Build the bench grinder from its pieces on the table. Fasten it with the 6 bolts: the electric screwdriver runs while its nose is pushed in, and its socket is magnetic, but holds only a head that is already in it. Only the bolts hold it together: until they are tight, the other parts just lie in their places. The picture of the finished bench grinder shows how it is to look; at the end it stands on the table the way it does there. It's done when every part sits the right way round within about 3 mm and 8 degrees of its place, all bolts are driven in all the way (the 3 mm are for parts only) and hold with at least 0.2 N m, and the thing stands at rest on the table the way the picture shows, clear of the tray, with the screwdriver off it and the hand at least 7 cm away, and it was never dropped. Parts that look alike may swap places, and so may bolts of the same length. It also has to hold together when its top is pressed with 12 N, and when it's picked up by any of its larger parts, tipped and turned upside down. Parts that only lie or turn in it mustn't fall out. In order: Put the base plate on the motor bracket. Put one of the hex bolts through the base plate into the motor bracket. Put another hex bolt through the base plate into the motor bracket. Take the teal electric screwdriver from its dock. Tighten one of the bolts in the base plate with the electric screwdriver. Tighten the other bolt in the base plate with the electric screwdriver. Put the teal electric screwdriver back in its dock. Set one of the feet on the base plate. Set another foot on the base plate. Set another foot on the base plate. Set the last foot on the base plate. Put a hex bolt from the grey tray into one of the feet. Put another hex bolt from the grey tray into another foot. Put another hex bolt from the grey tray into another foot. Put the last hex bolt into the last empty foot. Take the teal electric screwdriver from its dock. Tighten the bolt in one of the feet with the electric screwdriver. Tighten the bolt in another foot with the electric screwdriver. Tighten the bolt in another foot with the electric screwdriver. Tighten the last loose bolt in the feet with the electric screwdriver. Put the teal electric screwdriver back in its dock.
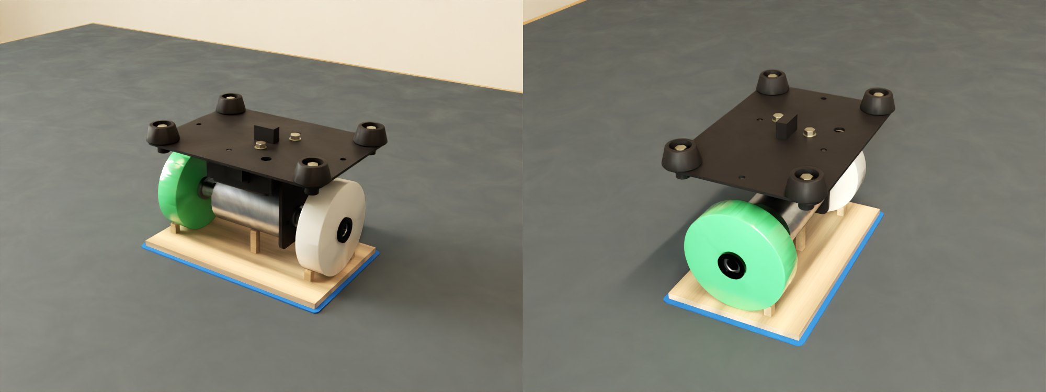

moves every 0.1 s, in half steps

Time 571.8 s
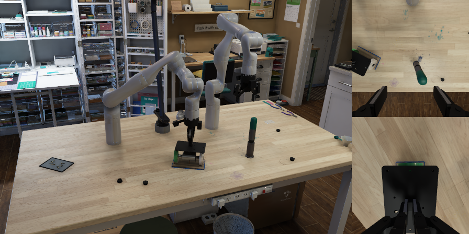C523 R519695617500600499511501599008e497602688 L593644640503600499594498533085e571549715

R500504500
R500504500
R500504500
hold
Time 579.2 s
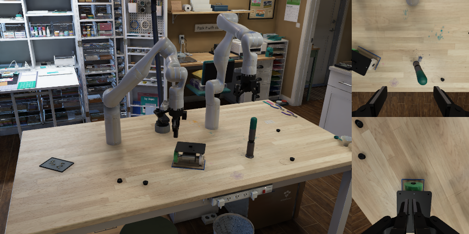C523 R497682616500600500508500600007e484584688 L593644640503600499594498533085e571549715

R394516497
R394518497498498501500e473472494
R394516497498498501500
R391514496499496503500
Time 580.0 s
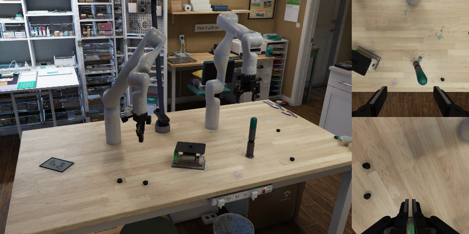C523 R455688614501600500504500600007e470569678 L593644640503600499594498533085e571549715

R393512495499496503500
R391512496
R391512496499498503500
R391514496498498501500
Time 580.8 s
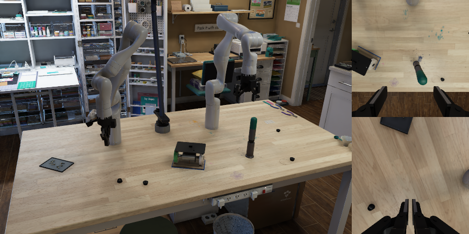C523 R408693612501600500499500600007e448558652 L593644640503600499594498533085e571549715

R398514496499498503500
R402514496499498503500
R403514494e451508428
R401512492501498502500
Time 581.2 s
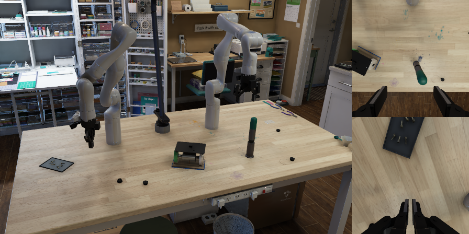C523 R387697612501600500497500600007e436558636 L593644640503600499594498533085e571549715

R397512494
R394514497500498500500
R400524497498496501500
R410538496
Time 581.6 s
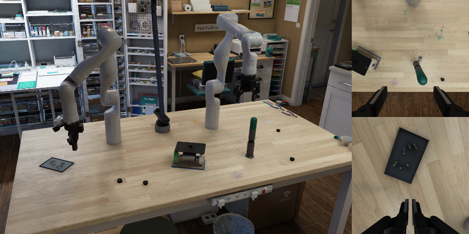C523 R366701611501600500495500600007e421562621 L593644640503600499594498533085e571549715

R427552496
R441560494
R461554496498498501500
R474540498e464528466
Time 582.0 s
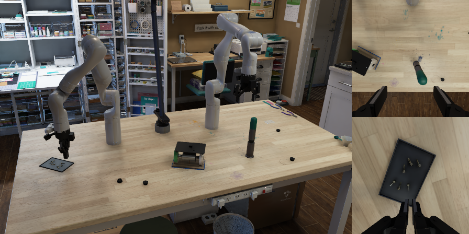C523 R355712610501600500494500600007e405570607 L593644640503600499594498533085e571549715

R489522499
hold
R500500500
hold
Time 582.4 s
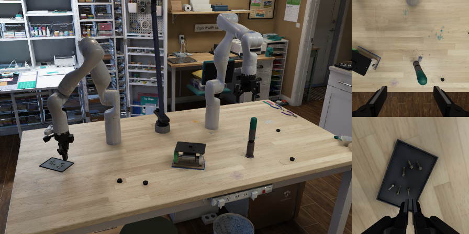C523 R354714610500600499494501600007e403572605 L593644640503600499594498533085e571549715

hold
hold
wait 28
R499506498
R494520494500498500500
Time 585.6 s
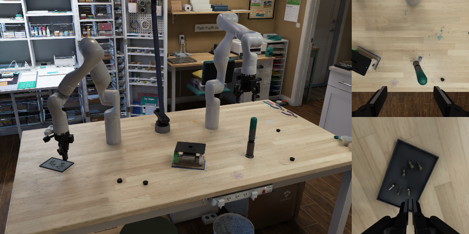C523 R354715609500600499494501600007e403572605 L593644640503600499594498533085e571549715

R491530492500496500500
R494528496
R499522498
R500510500500500500500
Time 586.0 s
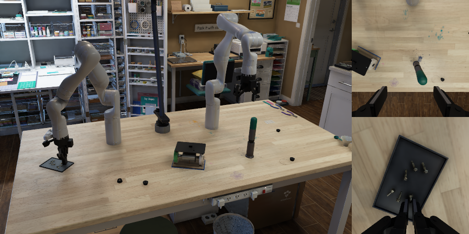C523 R353720608500600500492501600007e399575601 L593644640503600499594498533085e571549715

hold
hold
hold
Re489492510
hold
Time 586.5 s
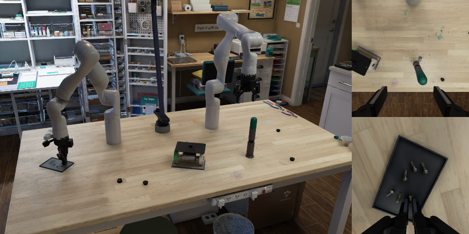C523 R353720608500600499492501600007e398575601 L593644640503600499594498533085e571549715

hold
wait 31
R500502500500500500493
hold
hold
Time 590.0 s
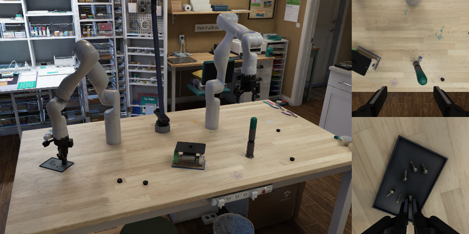C523 R353720608500600499492501600003e398575602 L593644640503600499594498533085e571549715

hold
hold
R502486499500498500500 L495496497500492500500
R504464499500496500500 L485490492500482500500
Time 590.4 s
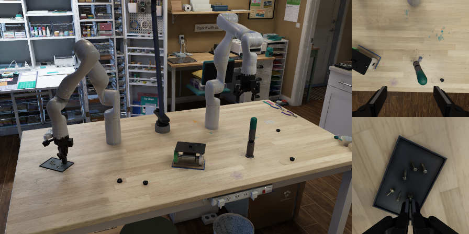C523 R353718608500600499491501600003e398574602 L592644640503600499593498537085e571549715

R515458495500484500500 L477486487500472500500
R532472496502468499500 L472486484500462500500
R545486496503458501500 L468492481501456502460
R547492497500454500500 L463500478501454502460e483502480
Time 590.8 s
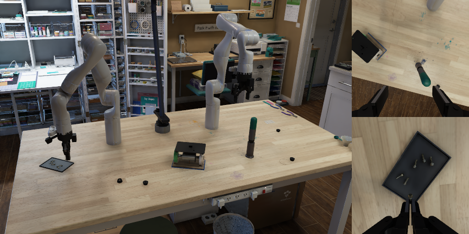C523 R359713607500600500468500595003e405568609 L586641636502600500579498561072e570549713

R547494497500452500500 L461510477500454500460
R549494495500452500500 L458514476500454500460e474502477
R551494494500452500500 L459518478500454500472
R550492492500452500500 L458522476500452500500e470504474
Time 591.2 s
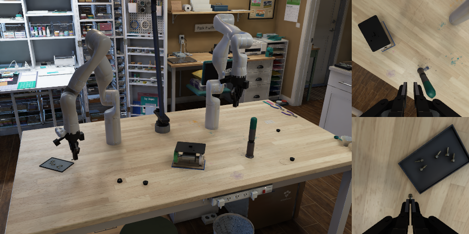C523 R369712605500600500437500578003e409564615 L577644632502600501554498584013e565550708

R552492491500450500500 L458520476500452500500e467506475
R550492492500450500500 L456522474500452500500e464506474
R552492491502450499500 L458520474498450501500e462508474
R553492493502448499500 L456522474500448500500e457510472
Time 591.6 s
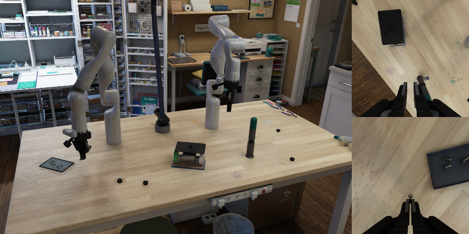C523 R378710603500600500416500554003e414561621 L569648627502600502525498597013e558551702

R554494493500446500500 L457520472500446500500e453512471
R553494495499446498500 L453520473500448500500
R551494496500448500500 L458520474500450500500e463512476
R551494496500452500500 L458520476498452501500
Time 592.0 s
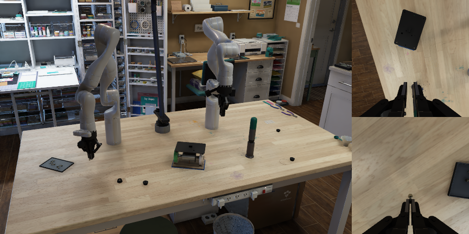C523 R390709600500600500401500514003e417558626 L558653621501600503483497598013e549554696

R551496496500452500500 L461520477498452501500
R551494494500450500500 L460522475500452500500
R551492494499450498500 L458522474500452500500
R551492494499450498500 L456520474500452500500
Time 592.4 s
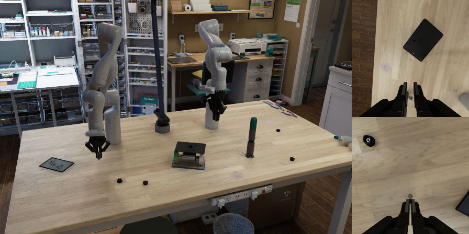C523 R401707598500600500402500478003e420557631 L550657616500600503449498586013e543557691

R549494495500450500500 L455520477500452500500
R550494492500450500500 L457522476500450500500e459520478
R552494491500450500500 L458522476497450499500
R553492493500448500500 L457518476498450501500
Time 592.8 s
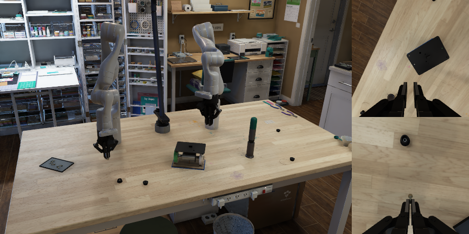C523 R412706596500600500417500444003e422556633 L540662611499600502422498563013e535561686

R553492493500448500500 L458518476500450500500
R551492496500448500500 L458520474500450500500
R551492496500448500500e513500508 L454522475500448500500
R554492493499448498500 L454522475500448500500
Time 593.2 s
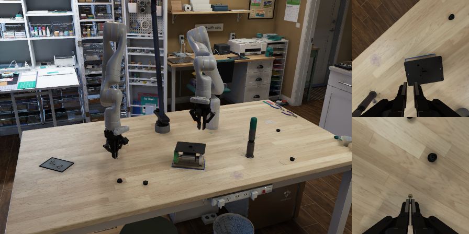C523 R424704594500600500444500417003e425555636 L531666605498600502404498529013e528566681

R555494495502448499500 L455522473500448500500
R555494495502448499500 L455524473500450500500
R553492495500448500500 L455522471498450501500
R554490493499446498500 L453522471497448505500e464532480
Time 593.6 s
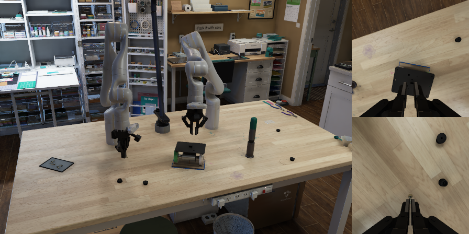C523 R437703593499600500480500402003e427556637 L521671599497600501400497492013e520573676

R555490495500444500500 L450522470496450514500
R556492492500446500500 L447520473492462528500
R557494494501446497500 L446516476488474540500
R565490492501448491500 L453510479484486547500
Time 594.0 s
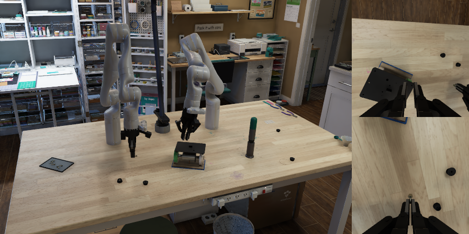C523 R450701592500600500520500402003e428556636 L510675593477597493408476468013e519574674

R572488489503454484500 L456510483481496550500
R576486488508470474500e477508468 L458516482480500549500
R575484486514484464500 L459524484483500544500
R572482483515494457500 L467528488487500530500e549498478
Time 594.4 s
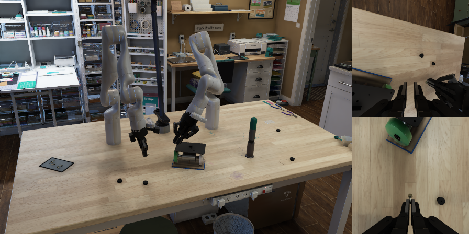C523 R466698590518598508539500408003e424558630 L501679590449584482421446472013e531571672

R572484481517498455500 L478528490491500518500
R572484483519502454500 L488518495
R574482482519502454500 L497506499497500503500
R572482483519502454500
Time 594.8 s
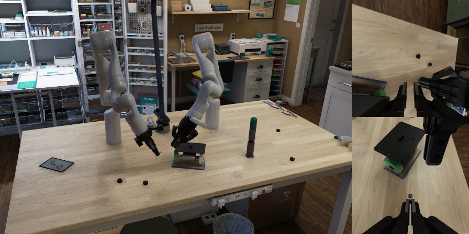C523 R482694587547586519540499408003e414563616 L499682589445581479424441474013e535572669

R568484484517502456500
R554488486514502464500e461546437
R539490489510502474500
R521496493
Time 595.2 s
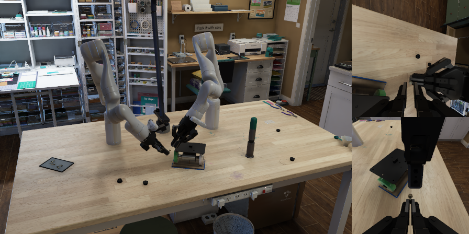C523 R492691584564572526539498408003e406572604 L499682589445580479424441474013e535571670

R505500496503502495500
hold
hold
R500500500
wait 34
L494508502
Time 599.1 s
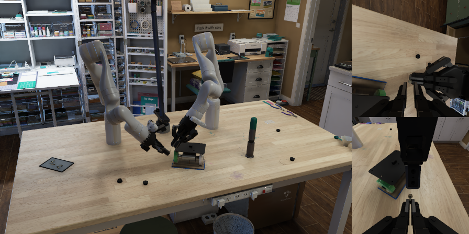C523 R492691584565571526539498408003e405573603 L499682589444580479424441474013e535571670

L485520505
L479528507
L482524504
L491514497
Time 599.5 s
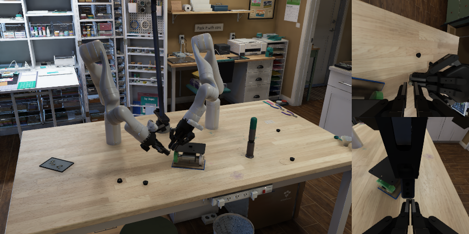C523 R492691584565571526539498408003e405573603 L496686589444580479424441474013e533573669

hold
hold
hold
hold
Le522496497
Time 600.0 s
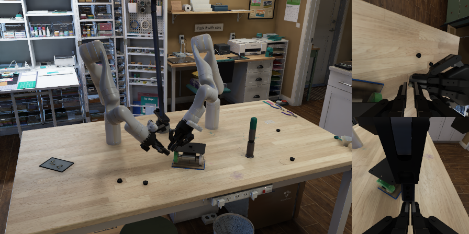C523 R492691584565571526539498408003e405573603 L495687589444580479424441474013e533573668

hold
hold
L498500501500500500487
hold
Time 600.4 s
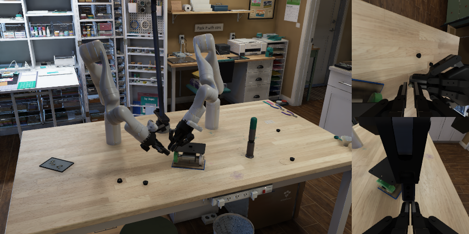C523 R492691584565571526539498408003e405573603 L495687589445580479424441474013e536573668

hold
hold
hold
hold
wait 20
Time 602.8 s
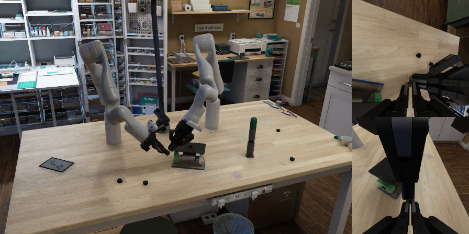C523 R492691584565571526539498408003e405573603 L495687589445580479424441474006e536573668

hold
R500498500500500500514
R500498500500500500509
L500500500
hold
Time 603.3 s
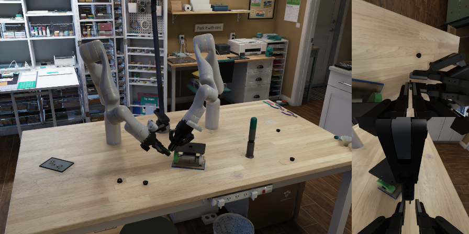C523 R492691584565571526539498408020e405573603 L495687589445580479424441474006e536573668

hold
hold
R493500498 L504494501
R475496494499500503500 L515482506500502500500
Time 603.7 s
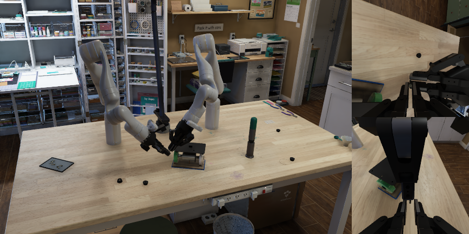C523 R492691584565571526539498408015e405573603 L495687589445580479424441474006e536573668

R451496493495500512500 L527472512503504495500
R432502503490500526500 L538476526506514485500
R421512517486500540500 L545488540508524474500
R417516523482500548500 L548498550510528465500
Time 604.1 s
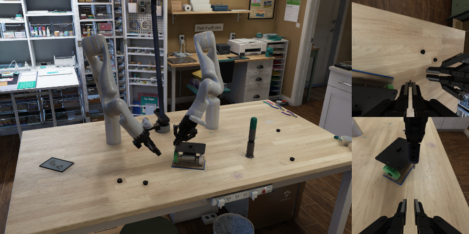C523 R479692585553582521539499408015e407566612 L502683595451586486417449480006e536570671

R417516523479500553500 L550498549509530463500
R420516524479500551500 L547498548507530462500
R421514524480498549500 L547500546505528465500e463496523
R413514522483498545500 L545500548503528463500
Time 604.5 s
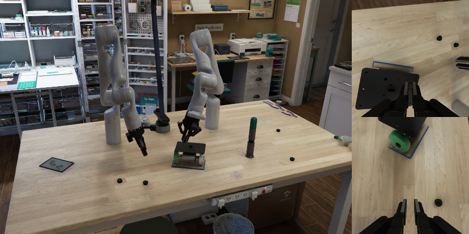C523 R462695589522597509539500408015e418557629 L512682605472596498404472496006e531568676

R404514521484500541496 L548504552502530461500
R392516518487500530500 L544512551501528464500
R390514517494498519500 L540522544499522471500
R386512512497498509506 L530528534499512484500
